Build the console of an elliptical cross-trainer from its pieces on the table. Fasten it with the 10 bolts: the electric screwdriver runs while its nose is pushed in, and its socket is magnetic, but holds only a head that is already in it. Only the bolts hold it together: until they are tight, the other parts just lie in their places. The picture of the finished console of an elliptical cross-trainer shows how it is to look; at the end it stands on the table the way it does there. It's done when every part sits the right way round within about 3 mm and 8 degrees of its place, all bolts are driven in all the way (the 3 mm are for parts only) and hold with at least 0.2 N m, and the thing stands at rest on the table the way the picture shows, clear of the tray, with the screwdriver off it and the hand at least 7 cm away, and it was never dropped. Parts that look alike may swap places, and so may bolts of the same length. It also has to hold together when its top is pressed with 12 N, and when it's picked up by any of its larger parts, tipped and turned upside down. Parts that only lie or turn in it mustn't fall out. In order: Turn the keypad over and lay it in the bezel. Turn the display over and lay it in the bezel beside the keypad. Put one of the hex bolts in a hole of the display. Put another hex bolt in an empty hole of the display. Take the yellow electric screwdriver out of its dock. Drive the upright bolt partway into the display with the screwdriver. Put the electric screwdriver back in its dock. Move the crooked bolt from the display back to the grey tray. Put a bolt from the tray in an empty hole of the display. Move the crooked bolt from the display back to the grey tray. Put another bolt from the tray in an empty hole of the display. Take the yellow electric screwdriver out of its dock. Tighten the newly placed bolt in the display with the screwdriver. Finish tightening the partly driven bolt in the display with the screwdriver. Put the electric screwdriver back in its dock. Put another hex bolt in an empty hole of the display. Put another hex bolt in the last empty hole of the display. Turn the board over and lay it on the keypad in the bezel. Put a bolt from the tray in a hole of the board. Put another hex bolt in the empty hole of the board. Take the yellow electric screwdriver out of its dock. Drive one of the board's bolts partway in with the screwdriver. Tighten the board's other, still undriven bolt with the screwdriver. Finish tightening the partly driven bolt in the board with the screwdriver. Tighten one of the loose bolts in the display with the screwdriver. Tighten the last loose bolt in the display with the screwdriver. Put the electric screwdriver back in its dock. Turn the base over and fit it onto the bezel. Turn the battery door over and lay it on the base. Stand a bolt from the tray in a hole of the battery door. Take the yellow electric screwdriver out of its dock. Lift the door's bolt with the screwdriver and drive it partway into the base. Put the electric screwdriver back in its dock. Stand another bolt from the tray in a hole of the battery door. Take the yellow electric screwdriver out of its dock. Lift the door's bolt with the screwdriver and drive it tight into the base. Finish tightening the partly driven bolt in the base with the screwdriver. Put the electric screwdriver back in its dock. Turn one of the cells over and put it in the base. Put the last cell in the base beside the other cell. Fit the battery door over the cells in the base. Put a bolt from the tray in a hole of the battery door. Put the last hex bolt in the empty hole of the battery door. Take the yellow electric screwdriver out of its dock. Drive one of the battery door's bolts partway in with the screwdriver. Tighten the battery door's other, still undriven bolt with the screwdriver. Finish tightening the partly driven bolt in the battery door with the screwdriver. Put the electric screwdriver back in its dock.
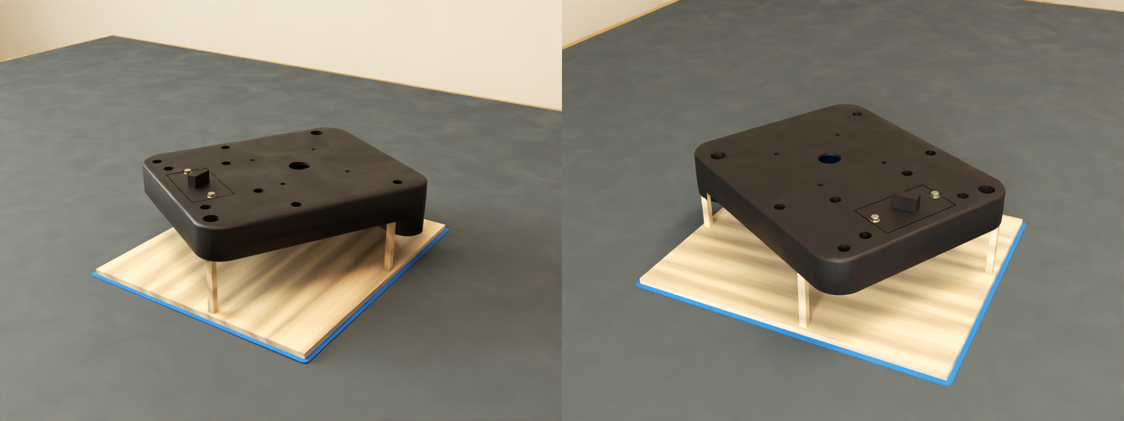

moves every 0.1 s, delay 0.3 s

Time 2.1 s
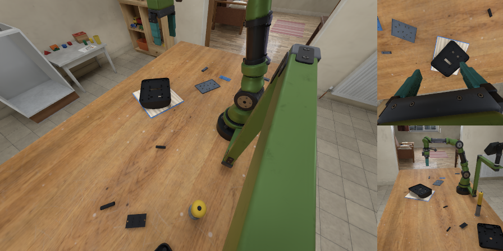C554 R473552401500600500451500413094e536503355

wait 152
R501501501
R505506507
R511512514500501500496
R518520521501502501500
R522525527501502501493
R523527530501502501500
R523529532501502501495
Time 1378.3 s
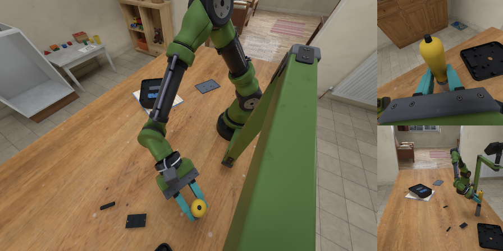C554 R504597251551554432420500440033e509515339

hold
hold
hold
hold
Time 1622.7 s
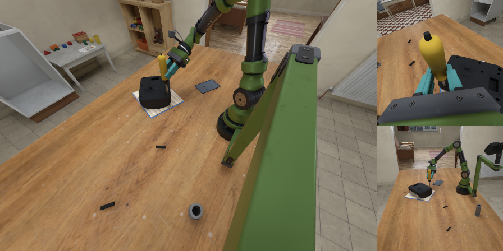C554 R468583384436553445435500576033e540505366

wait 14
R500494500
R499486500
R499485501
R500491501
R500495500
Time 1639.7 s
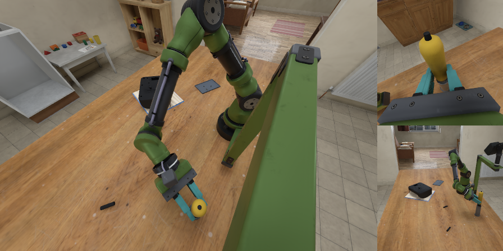C554 R504598252555553436424500435033e505518339

hold
hold
hold
hold
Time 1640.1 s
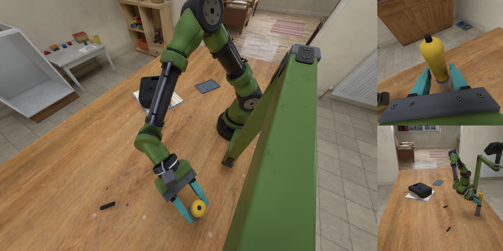C554 R504598252555553436424500435061e505518339

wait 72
R499499501
R494494507
R489489516500500500503
R487489527500501501500
R490492535499503501494
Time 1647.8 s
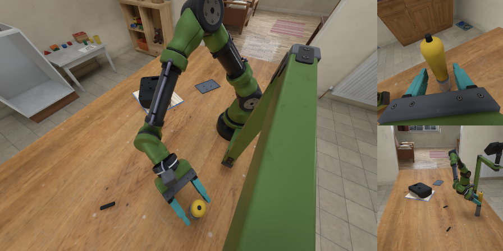C554 R504598252556553436424500435062e505518339

R499499542498504502500
R507505546498505502487
R510508548498505502500
R511508548499505502484
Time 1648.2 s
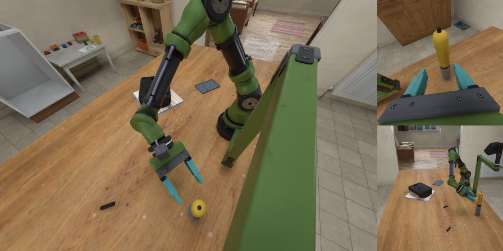C554 R499594265552553433422498437065e509514345

R513507547499505501500
R514507546499506501496
R512508547499506501500
R510509547499505501496
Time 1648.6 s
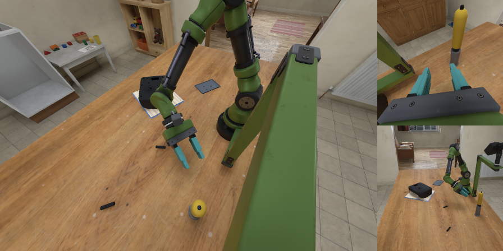C554 R503597286545553428417494444048e520509354

R512509548500505501500
R514507549500506501496
R513507548500506500500
R512508548500506500496
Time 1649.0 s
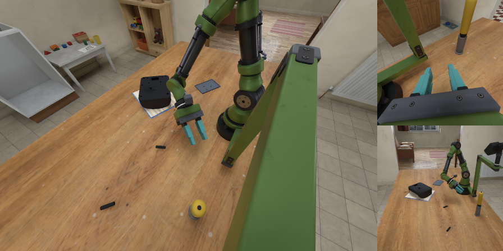C554 R508600307536552423412491453040e529506359

R513509548500506500500
R513510549500507499496e509507526
R511510549499507499500
R510510549500507499496
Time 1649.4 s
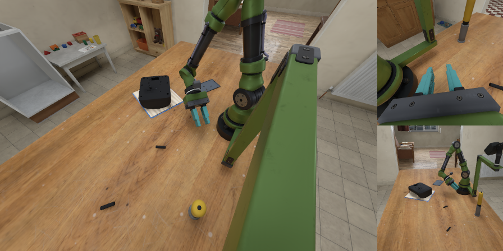C554 R514604328528552419408490462032e535506365

R511509548500507499500
R512508547500507499500
R512508548500507499500
R512508549499507498500
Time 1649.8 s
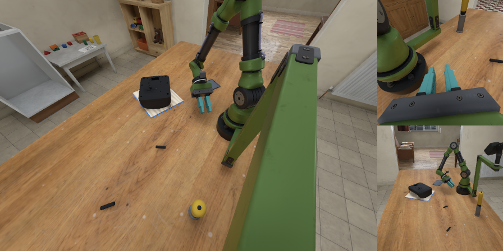C554 R519608350518551416404491473024e539509376

R511509549499508498500
R509510549499508498503
R508510549499509498500
R508509550499509498500
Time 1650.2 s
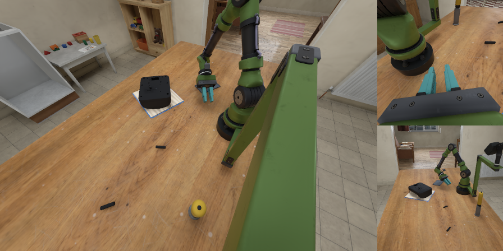C554 R524611371509550414401492485024e543515386

R509509549499509498500e502523523
R510509548499509498496
R510509548499509498500e499527521
R510510548499510497500
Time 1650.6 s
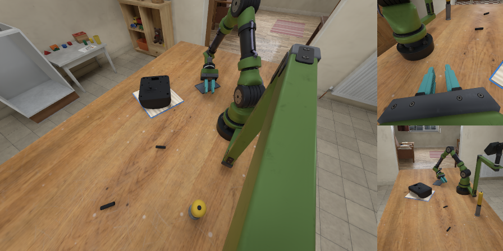C554 R527614392499548412400494499027e546524398

R509509545499509497505e499531520
R509508540499508498500
R505507529499506499500
R503508519500505499500
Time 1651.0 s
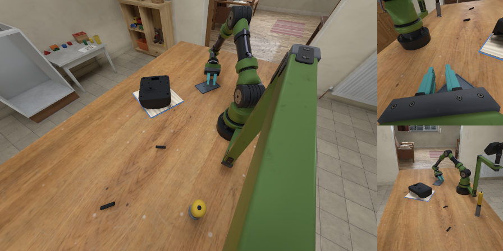C554 R532618413487546412401498513022e547536407

R501508511
R501507505500501500500
R500507502e496507503
R500506501
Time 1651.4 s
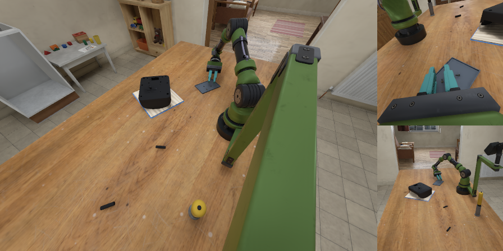C554 R534621425481546413402500522022e549546413

R500503501
hold
hold
hold
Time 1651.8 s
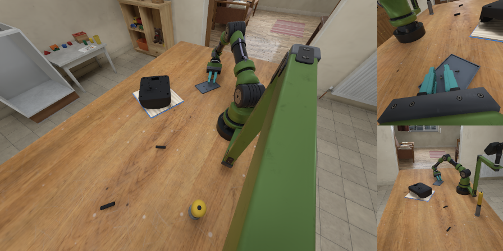C554 R534624425480545413402500522022e548549414

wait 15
R500500500500500500492
R500501500
R500503499500500500488
R501505499
R501506500
R501506500
R501505500
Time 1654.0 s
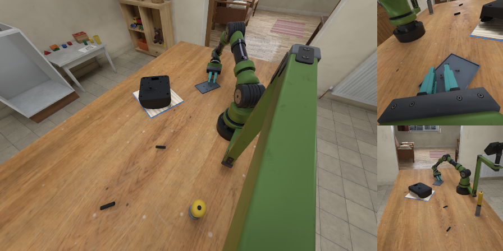C554 R535624425480546413402500522021e548550414

R500503500
R500502501
hold
R500501500
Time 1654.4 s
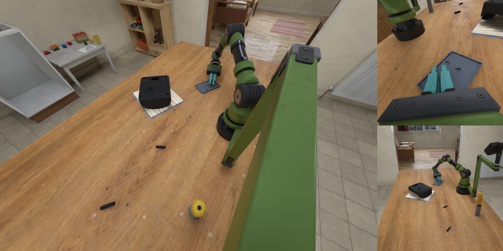C554 R535627425480545413403500522010e548552415

hold
hold
hold
hold
hold
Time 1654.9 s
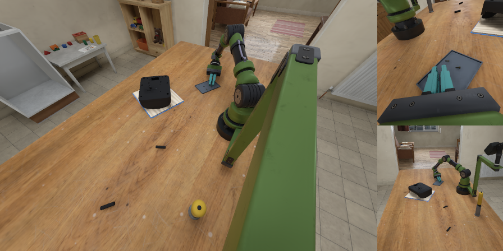C554 R535628426480545413402500522010e548552415

hold
hold
hold
hold
hold
hold
hold
R500500500501500500500
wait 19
R501501500501500500500
hold
hold
hold
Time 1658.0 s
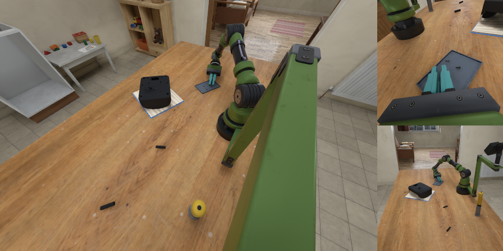C554 R535628426480546414402500522010e548551415

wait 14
R500500500500500500490
hold
hold
hold
hold
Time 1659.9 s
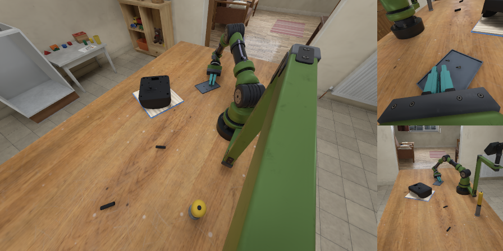C554 R535628426480547414402500522008e548551415

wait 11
R500498499
R499491498501499500500
R496483497502498501500
R487480495506494503500
R478481493509491505500
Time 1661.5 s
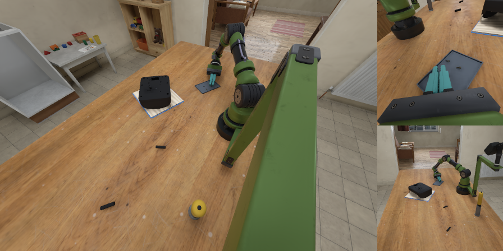C554 R535627425480547414402499522006e548551415

R474485491511489506500
R474488489512488506500
R473490488512489506500
R473490489511489507500
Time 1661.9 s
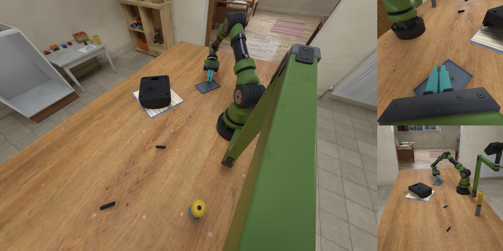C554 R528619423486555418401492512006e544541410

R473490490511489507500
R472490491512489506500
R473490490512488506500
R473490490511488506500
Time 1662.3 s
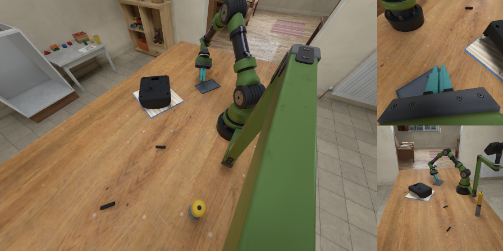C554 R517614418494568427402482492006e538530401

R473492491511489506500
R472494492512489506500
R472493491512489506500
R473492490512489507500
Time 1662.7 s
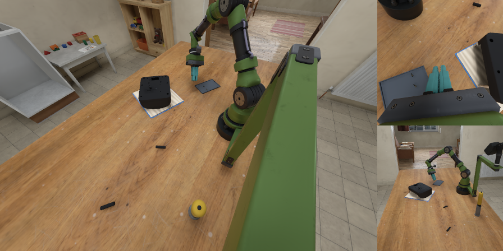C554 R505610413499580440407477471006e534521391

R474493490512489507500
R473495491512489506500
R473496491512489506500
R473496491511488506500
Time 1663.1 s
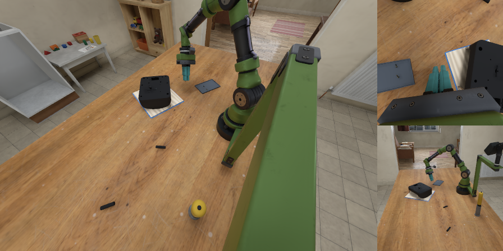C554 R492607409499590456416475451006e532515382

R473496491511488506500
R472496491512489507500
R473497492512489507500
R473497492512489506500
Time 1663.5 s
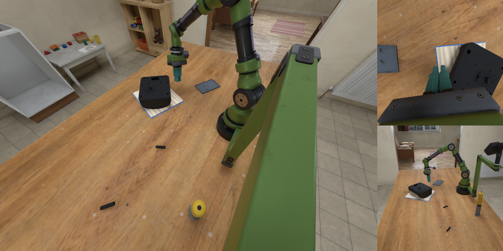C554 R480605405498596472429479433006e530512375

R472498491512489506500
R472497491512489506500
R472497491512489506500
R472499491511489506500
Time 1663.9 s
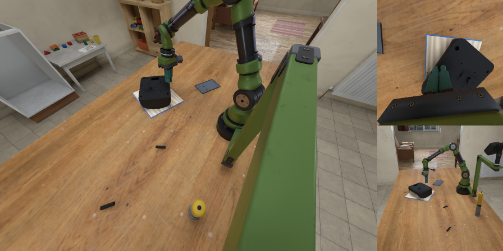C554 R468604401491599489443486419006e529509369

R478503492509491505500
R484507494506494504500
R491509497503496502500
R496508498501498501500
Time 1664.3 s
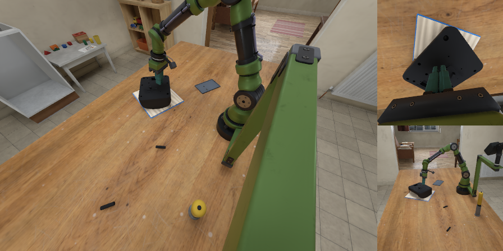C554 R456603397483599504458497409006e527509365

R499506499
R499505499
hold
hold
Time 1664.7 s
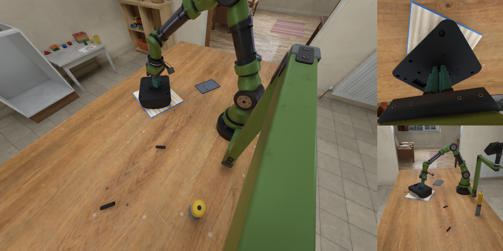C554 R453607396480598507463499407006e524510364

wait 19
R501500500500500499500
R501500500499500499500
R501501499
R501503499
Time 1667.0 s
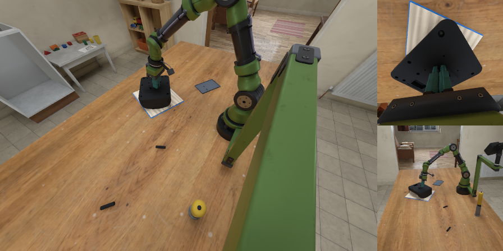C554 R452608396480598507463499407006e524510364

R500505500
R500504500
R500502500
R500501500
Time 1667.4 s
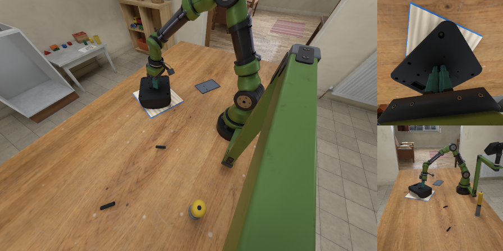C554 R453609395481598506463499407006e523510365

hold
hold
hold
hold
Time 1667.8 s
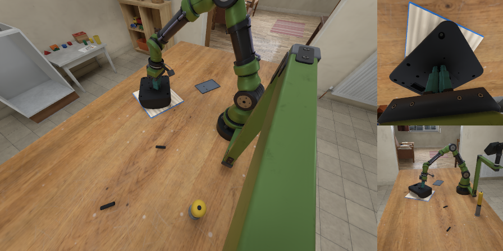C554 R453610395481598506463499407006e523510365

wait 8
R500500500500500500514
R500500500500500500508
hold
hold
hold
hold
hold
hold
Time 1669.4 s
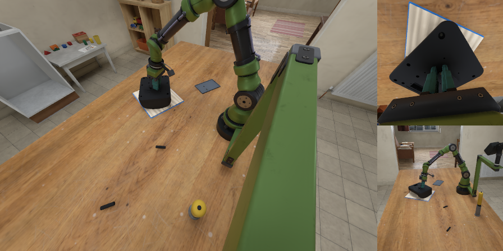C554 R453610395481598506463499407014e523510365

R500500500500500500504
R500498500
R500494500500500500509
R500491500
R500491500500500500509
R500494500
R500496500
hold
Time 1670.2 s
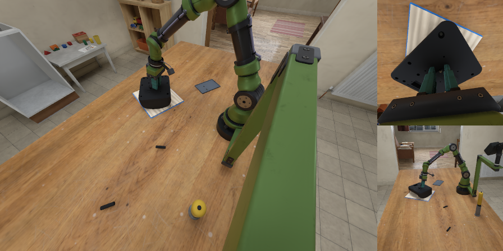C554 R453607395481598506463499407023e524510364

hold
hold
hold
hold
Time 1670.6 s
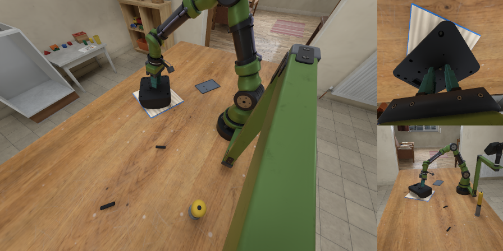C554 R453605395481598506463499407025e525509364

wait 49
R500499500
R501497496499501499500
R503494491498502498503
R507495482497503497500
R511497473495505495508
R514498461492506493500
R517497452490508491507
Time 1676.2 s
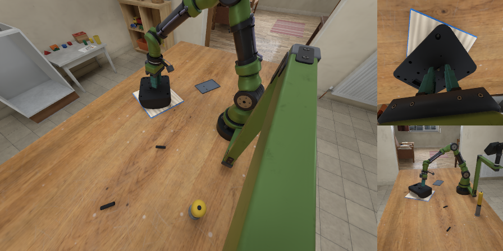C554 R454604393483598505461498408025e525509363

R519497449490509491500
R519497449490508491505
R518497451490508491500
R518498453490508491504
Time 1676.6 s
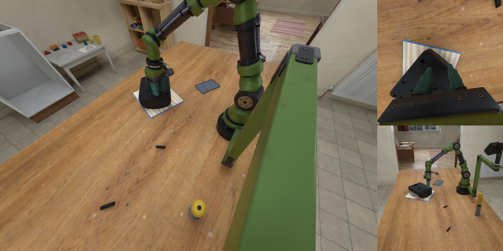C554 R461602375494600494451492413038e528507358

R519497452490508491500
R519495450489509490505
R518494449489509490500
R518495448490508491504
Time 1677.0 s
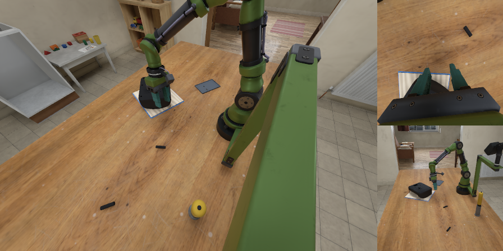C554 R469601353506598479439487422047e530505353

R518496450490508491500
R518495452490509491504
R517494452490509491500
R517495452490508491500
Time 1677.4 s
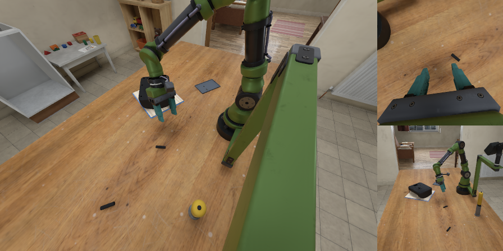C554 R477599330515592463428485433056e533503349

R517495452489508491500
R516494452489508491500
R515494452490509491500
R515494453490509492500
